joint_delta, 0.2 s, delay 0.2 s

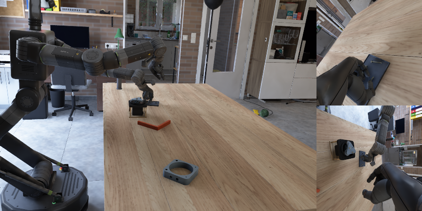R joints 86 25 -50 41 97 -86 -116, 679 -202 250, 56 18 -81, -43 90 -9, 11, tips 15 29 125, 15 66 125, 6 43 74, -10 40 66, -22 39 60. L joints 66 -4 -54 37 8 -81 83, 668 97 11, 0 -1 -100, -69 -73 1, 4, tips 17 -33 106, 18 -61 108, 6 -43 74, -10 -40 66, -21 -39 59. Torso joints 263. Base. Camera 368 -1547 536, 21 93 -31, 98 -20 5

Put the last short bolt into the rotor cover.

R499500500499500501499501t500500500i500500500m500500500r500500500l501500500 L507497466475529521515501t500500500i500500500m500500500r500500500l500500500 T501 B500500500
